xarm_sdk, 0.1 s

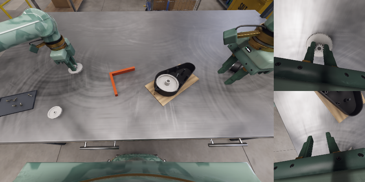R 431 -298 911, 0 0 -100, 99 10 0, 36. L 589 321 786, 0 -1 -100, 99 13 0, 23. Base. Head 0 60. Camera 208 0 1193, 50 0 -87, 0 -100 0
right.set_servo_cartesian([430.7, -298.4, 910.8, -179.9, 0.1, 96.0])
right.set_gripper_position(276)
left.set_servo_cartesian([588.6, 320.6, 786.2, 179.9, 0.6, 97.6])
left.set_gripper_position(176)
base.move(0.0, 0.0, 0.0)
head.move(0.0, 59.9)

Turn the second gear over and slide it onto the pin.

right.set_servo_cartesian([431.4, -293.8, 911.7, -180.0, -1.6, 96.0])
right.set_gripper_position(239)
left.set_servo_cartesian([588.1, 321.1, 790.1, 179.7, 0.7, 97.6])
left.set_gripper_position(0)
base.move(0.0, 0.1, 0.0)
head.move(-0.2, 59.8)
